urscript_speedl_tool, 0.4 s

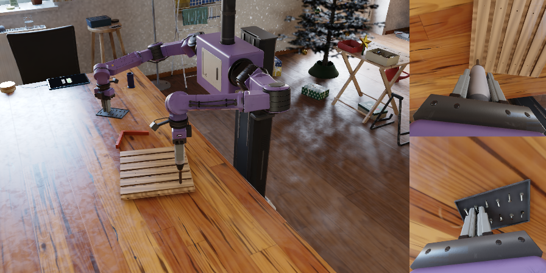R -521 972 1885, 0 100 0, 93 0 -37, 8. L -96 820 1230, -1 100 0, -12 0 99, 37. Base. Camera 987, 0 52 86, 100 0 0

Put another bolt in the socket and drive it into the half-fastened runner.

speedl(in_tool([0.002, 0.000, -0.001, 0.00, 0.00, 0.00]), a=5) # right
rq_move(254) # right
speedl(in_tool([0.000, 0.002, 0.001, 0.00, 0.00, 0.00]), a=5) # left
rq_move(181) # left
set_base([0.000, 0.000, 0.000])
